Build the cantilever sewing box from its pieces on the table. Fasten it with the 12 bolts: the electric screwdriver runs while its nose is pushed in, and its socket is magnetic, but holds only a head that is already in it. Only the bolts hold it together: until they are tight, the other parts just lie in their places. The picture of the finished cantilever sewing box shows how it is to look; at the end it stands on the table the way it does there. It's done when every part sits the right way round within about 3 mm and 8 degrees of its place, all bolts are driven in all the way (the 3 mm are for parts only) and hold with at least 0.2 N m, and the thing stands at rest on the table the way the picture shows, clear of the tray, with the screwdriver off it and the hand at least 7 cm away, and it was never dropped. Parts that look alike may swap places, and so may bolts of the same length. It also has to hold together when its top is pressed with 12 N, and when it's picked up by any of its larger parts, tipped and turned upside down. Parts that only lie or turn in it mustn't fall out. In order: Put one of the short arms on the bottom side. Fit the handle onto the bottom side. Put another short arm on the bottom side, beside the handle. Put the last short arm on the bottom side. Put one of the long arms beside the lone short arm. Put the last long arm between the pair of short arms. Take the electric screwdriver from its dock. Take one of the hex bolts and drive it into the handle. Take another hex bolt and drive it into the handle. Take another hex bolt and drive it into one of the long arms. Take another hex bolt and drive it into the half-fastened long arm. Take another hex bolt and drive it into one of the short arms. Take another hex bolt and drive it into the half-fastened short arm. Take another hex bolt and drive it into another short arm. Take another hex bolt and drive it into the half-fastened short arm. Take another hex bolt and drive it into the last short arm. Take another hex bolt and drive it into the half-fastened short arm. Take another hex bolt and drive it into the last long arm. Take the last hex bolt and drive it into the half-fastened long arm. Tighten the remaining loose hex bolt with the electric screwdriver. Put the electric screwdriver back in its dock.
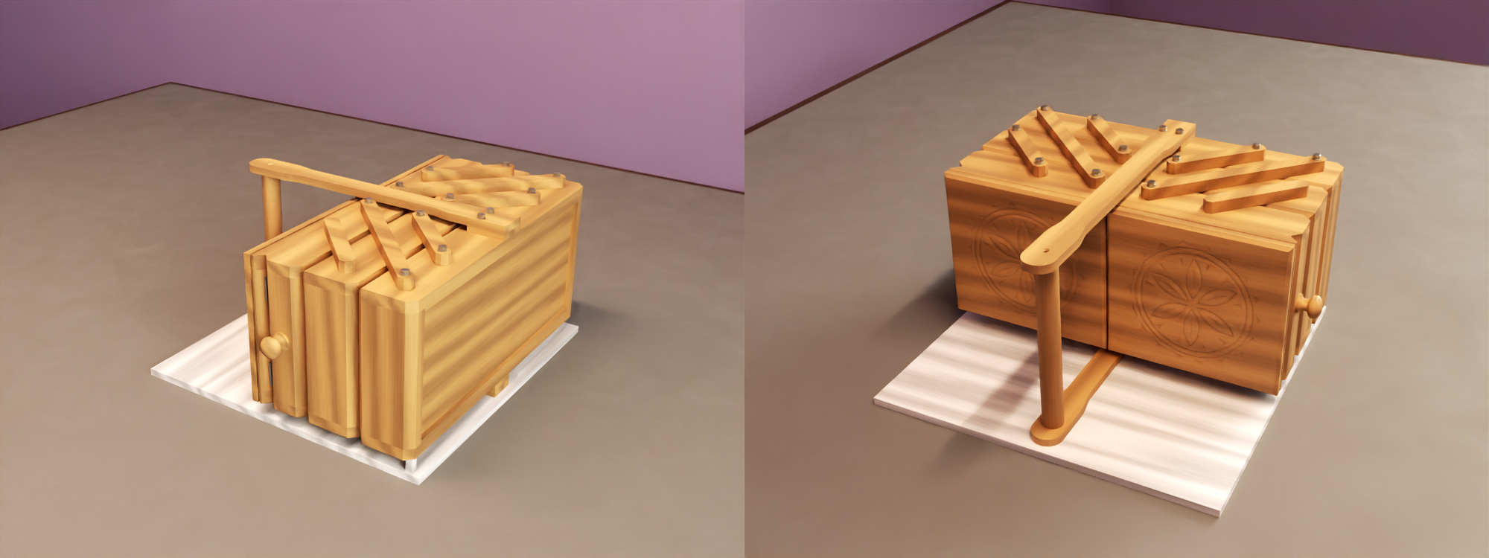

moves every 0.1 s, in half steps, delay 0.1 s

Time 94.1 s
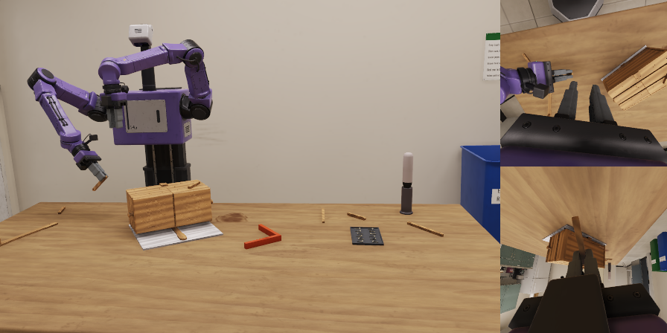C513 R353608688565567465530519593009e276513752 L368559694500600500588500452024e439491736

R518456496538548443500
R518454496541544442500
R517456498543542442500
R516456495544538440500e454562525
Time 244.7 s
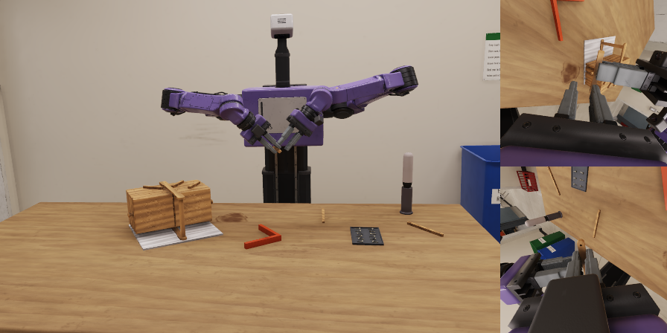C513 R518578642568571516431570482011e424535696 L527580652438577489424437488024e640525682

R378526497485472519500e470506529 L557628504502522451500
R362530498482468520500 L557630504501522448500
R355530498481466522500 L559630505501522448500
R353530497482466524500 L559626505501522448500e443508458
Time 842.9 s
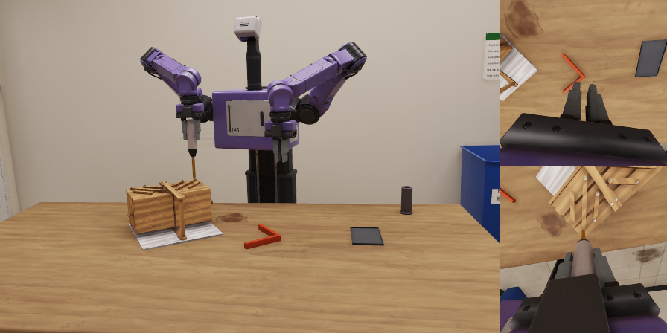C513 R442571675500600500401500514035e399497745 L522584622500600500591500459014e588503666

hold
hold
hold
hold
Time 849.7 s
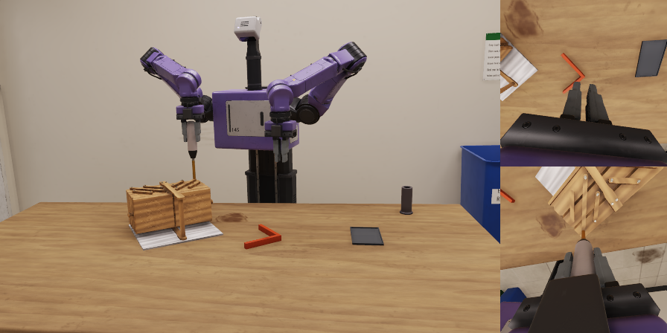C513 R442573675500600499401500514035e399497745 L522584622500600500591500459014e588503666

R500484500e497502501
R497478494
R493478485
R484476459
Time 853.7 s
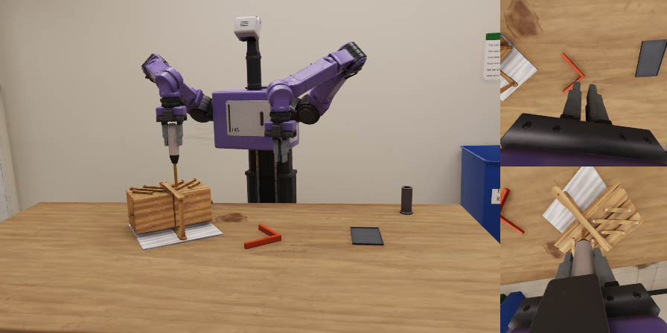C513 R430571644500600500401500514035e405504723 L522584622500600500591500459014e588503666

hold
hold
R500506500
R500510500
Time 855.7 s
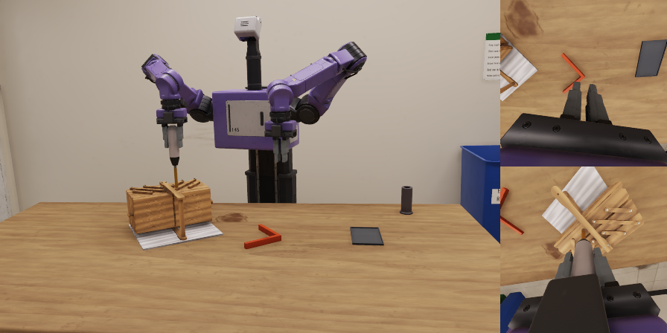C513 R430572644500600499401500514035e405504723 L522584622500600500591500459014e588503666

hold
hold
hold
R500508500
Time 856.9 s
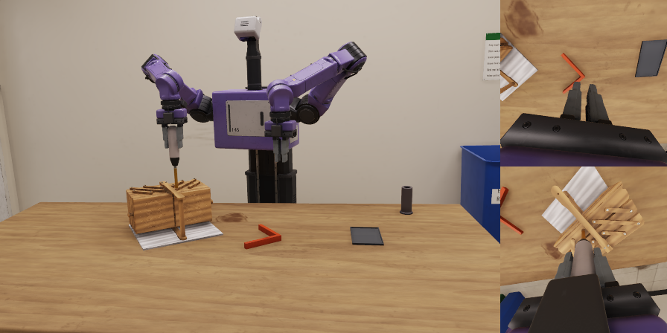C513 R430573644500600500401500513035e405505723 L522584622500600500591500459014e588503666

hold
hold
R500508500
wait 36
R500502500
R500486500
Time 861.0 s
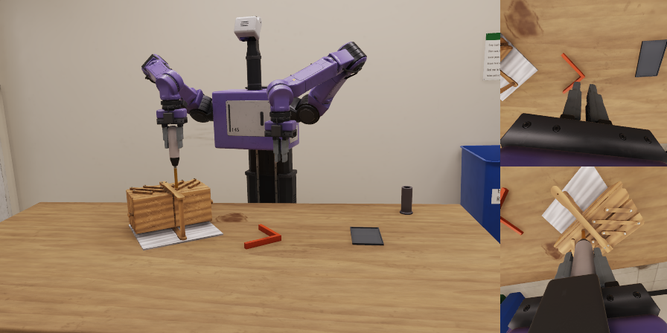C513 R430573644500600499401500514035e405504723 L522584622500600500591500459014e588503666

R500462500
R499426502e510482510
R499396502
R501398503
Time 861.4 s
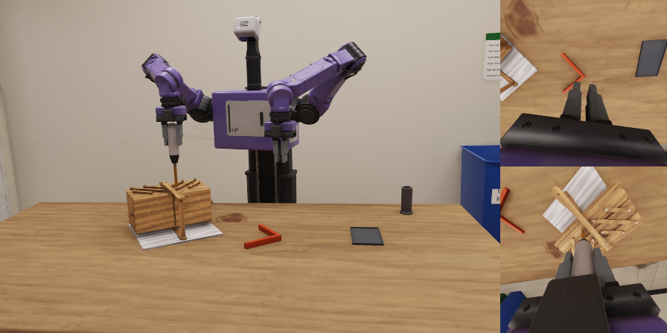C513 R430566644500600500401500514035e406502724 L521584621500600500591500459014e588503666

R501420503
R500452500
hold
hold
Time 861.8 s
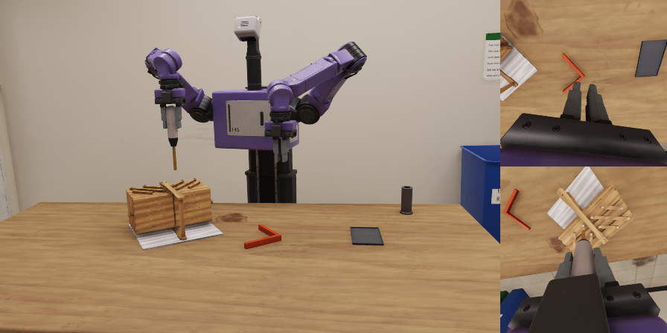C513 R430555644500600500401500514035e408499726 L522584622500600500591500459014e588503666

hold
hold
hold
hold
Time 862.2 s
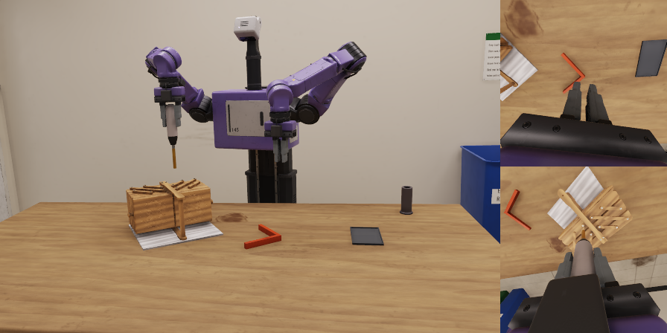C513 R430554644500600500401500514035e409499725 L522584622500600500591500459014e588503666

hold
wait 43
B500500498
R497498505500502500500 L496500500 B500500493
R487498511500504500500 L484498500500504500500 B500500483
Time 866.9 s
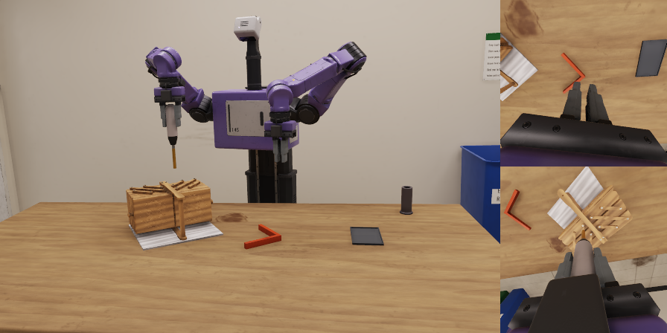C513 R430554644500600500401500515035e408499726 L521584621500600500591500459014e587503666

R473496520500508500500 L469498499500506500500 B500500472
R461496529500510500500 L453498499500510500500e464500483 B500500462
R457498538500512500500 L444500502500510500500 B500500453
R459498541500512500500e472502539 L445500504500512500500 B500500445
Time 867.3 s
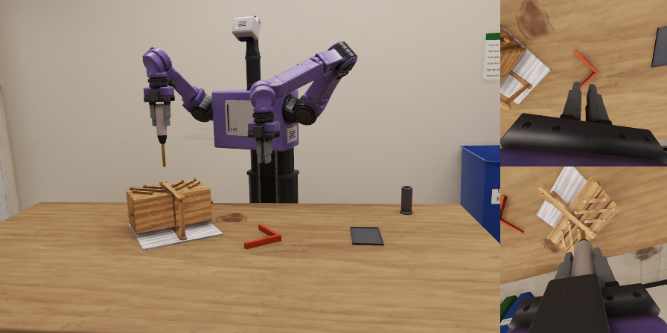C513 R414554657500600500405500530035e404499741 L500584621500600500584500446014e572502656

R464498540500510500500 L451498507500512500500 B500500438
R470496538500510500500 L456498510500510500500 B500500432
R476496535500508500500 L460498510500510500500 B500500426
R482496533500508500500 L466500511500508500500 B500500422
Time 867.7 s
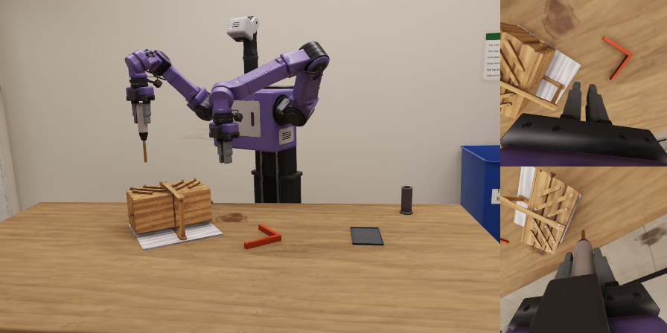C513 R395554681500600500414500551035e401499762 L471584626500600500570500428014e552502647

R486496529500506500500 L471498511499506502500 B500500420
R492496523500506500500 L480500512499504502500 B500500419
R496496516 L489498508 B500500420
L495498504 B500500421
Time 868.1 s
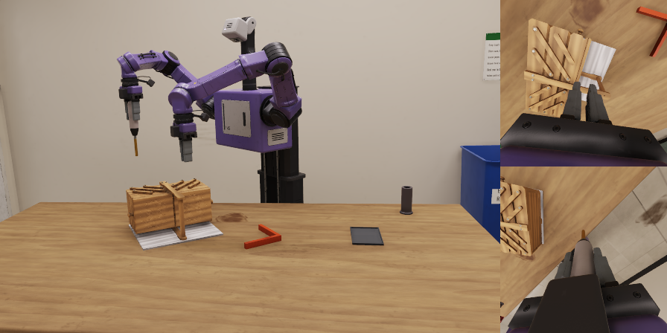C513 R378554719500600500433500575035e408499798 L434584644500600500545500410014e514502641

R502496501500500500500 L500498500 B500500424
R504496493500498500500 L506500497 B500500428
R503496486500496500500 L512500491500498500500 B500500433
R505496478 L518500485500496500500 B500500440
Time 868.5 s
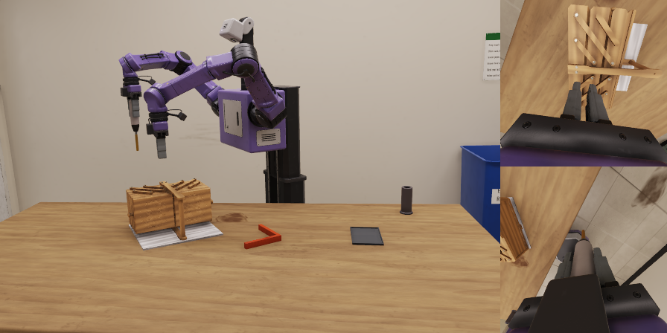C513 R374554745500600500449500586035e417499815 L414584660500600500526500404014e495501642

R505496471500494500500 L521500478500494500500e522504485 B500500448
R503498461500492500500 L526500473500492500500 B500500456
R502498455500490500500 L529500468500490500500 B500500465
R500496450500490500500 L530500462500490500500 B500500475
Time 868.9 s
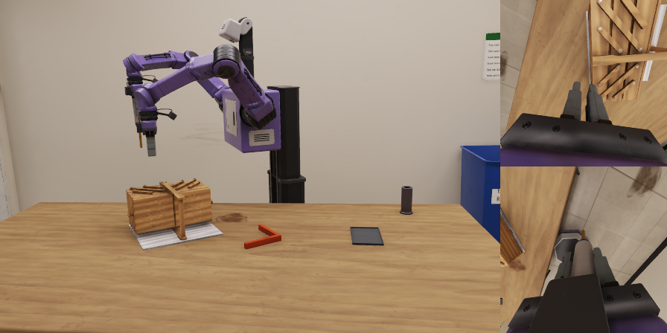C513 R374554761500600500460501591035e429499826 L404584672500600500515500401014e478502643

R499496447500490500500 L534500459500490500500 B500500485
R498496444499488502500e484506459 L536500456500488500500 B499500494
R500498445499488502500 L535500457500488500500 B493500500
R503498454500490500500 L531498464500490500500 B484500501
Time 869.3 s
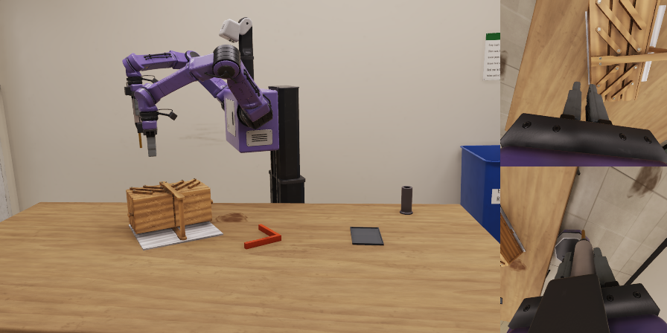C513 R374554758500600499457501590035e429499823 L406584669500600500517500401014e480502641

R506494469 L526498478 B475500500
R511492483499496502500 L522494489e514506487 B466500500
B457500500
B449500499
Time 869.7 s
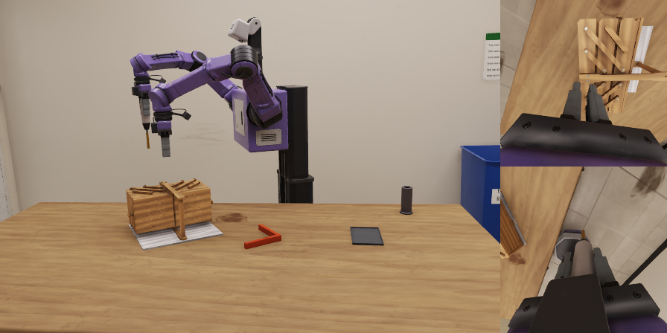C513 R388554755500600500454501589035e442500821 L424584668500600500521500402014e500503641

R505496503 L503498504 B443500499
B438500499
B434500499
B431500499
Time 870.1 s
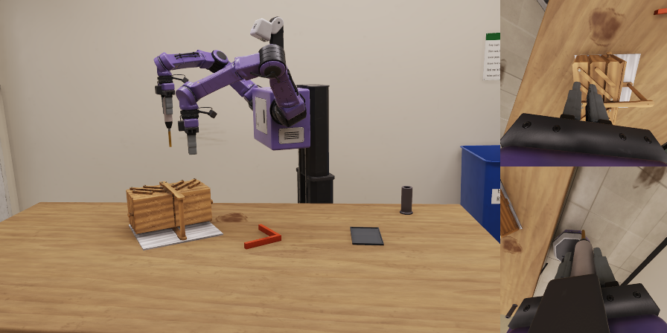C513 R411554761500600499454501589035e461499825 L446584673500600500521500402014e518503645

R502496501 B431500499
B431500499
R499498497 L502500496 B433500500
B437500500
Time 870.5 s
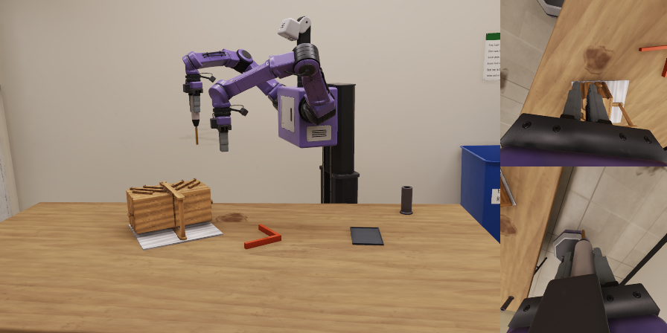C513 R440554767500600499454501589035e490499832 L475584680500600500520500402014e546503652

L501500498 B442500500
R498498499 B448500499
R497498501 B455500499
B463500499
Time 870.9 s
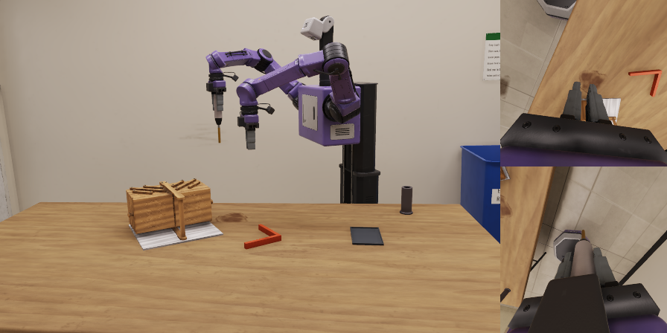C513 R464554772500600499454500589035e515499837 L499584685499600500520500402014e572503657

B472500500
R496500498 B482500500
B492500500
L496502498 B498500503
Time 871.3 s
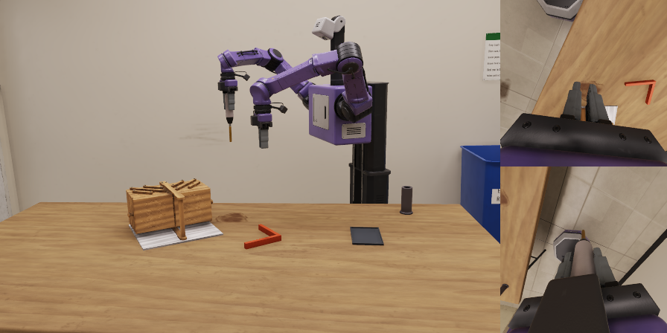C513 R475554775500600499454500589035e528499840 L510584687499600500520500402014e584503659

R495500493501498498500 L498502495500498500500 B501500508
R500498484 L508500489500496500500 B501500515
R505496475502494501500 L520498481500494500500 B500500521
R507496467501494503500 L527500476500494500500 B500500527
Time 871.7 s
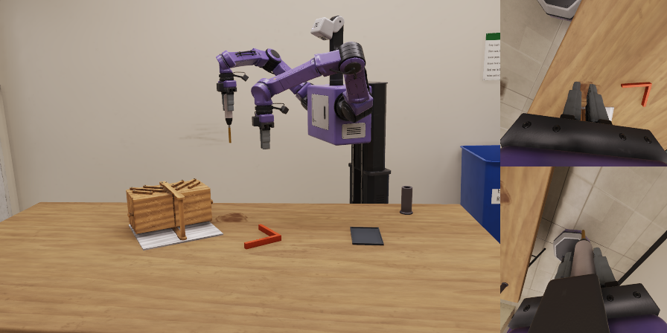C513 R474554770501600500451501587035e526500837 L512584684500600500524500403014e587503659

R506494464499492502500 L528500474500492500500 B500500533
R503496465500492500500 L524500477500492500500 B500500538
R505498466 L523500478500492500500 B500500544
R507498467500494500500 L525498479500494500500 B500500549
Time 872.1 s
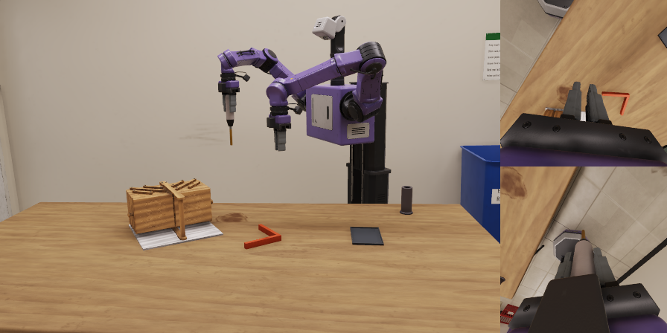C513 R476554751500600500439500579035e520500825 L526584671499600500538500407014e603504656

R511496467500494500500e495510477 L528500481500494500500 B500500554
R512496470499492502500 L530500482500494500500 B500500559
R511496472 L528500486500494500500 B500500564
R512498474500494500500 L526498487500494500500 B500500568
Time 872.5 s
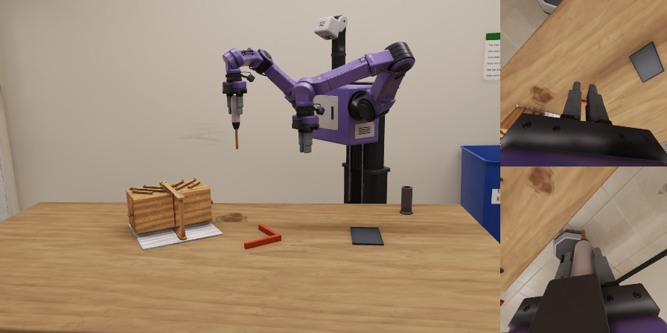C513 R484554724500600500424500565035e513501806 L550584656499600500556500417014e627504656

R512498477500494500500 L524498490500494500500 B500500571
R513498480500494500500 L524500493500494500500 B500500575
R514496483 L523500495 B500500578
R513496484500496500500 L523500496498496499500 B500500580
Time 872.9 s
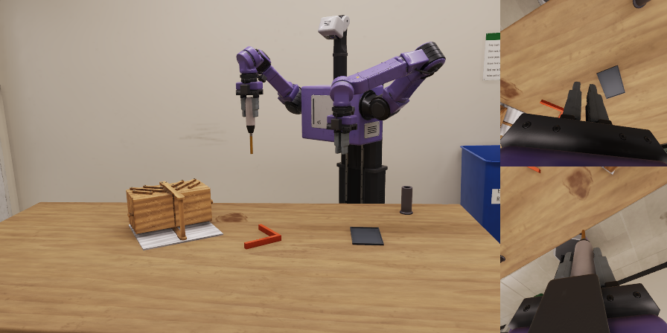C513 R503554691500600500409500541035e510502775 L585584644499600500577501436014e663506666

R514496487500496500500 L519498499498496499500 B500500582
R512496491 L515498501e514512499 B500500584
R511496492 L512498502501496498500e520524493 B500500586
R507496495497498501500 L511500501 B500500586
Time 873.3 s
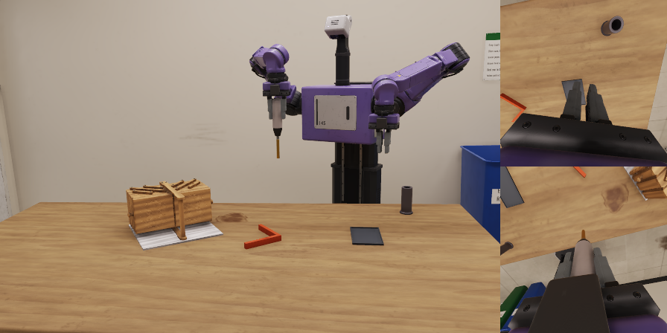C513 R530554666500600500401500515035e515503748 L621584643500600499591500459014e691507684

R506496497 L511500501e517524493 B500500586
R504496500 B500500586
R502496501500498500500 B500500586
R501496503 L499498502 B500500585
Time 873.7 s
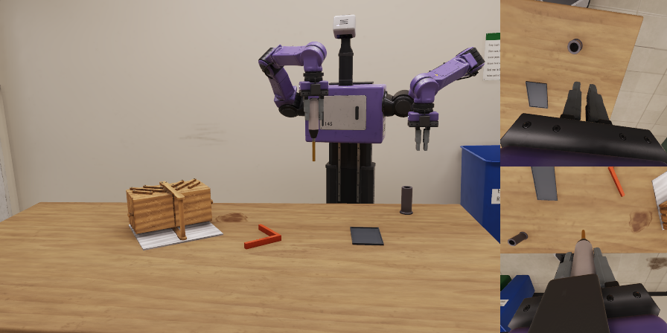C513 R561554649500600500401500489035e525503725 L656584651500600500599500484014e714510708

R498498504500500500500 L497498501 B500500583
R494498503 L494498499e489486499 B500500581
R489498503500502500500 L490498497500502500500e483480498 B500500578
R486496504500504500500 L489500496 B500500575
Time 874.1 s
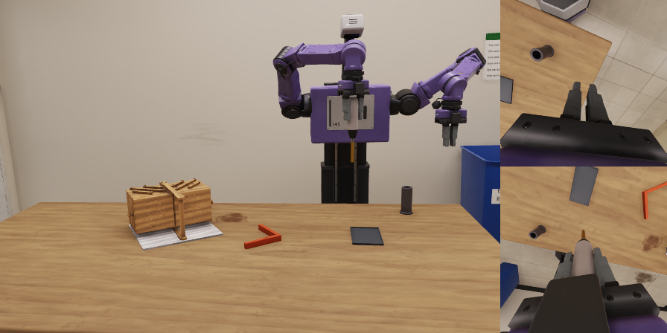C513 R589554641500600500405500468035e536503711 L681584663500600500600500506014e724510728

R484496505 L486500492500504500500 B500500571
R482496504500504500500 L484498491e486486488 B500500568
R480498503500504500500 L485498490498504499500 B500500564
R478498502500504500500 L484498487498504499500 B500500559
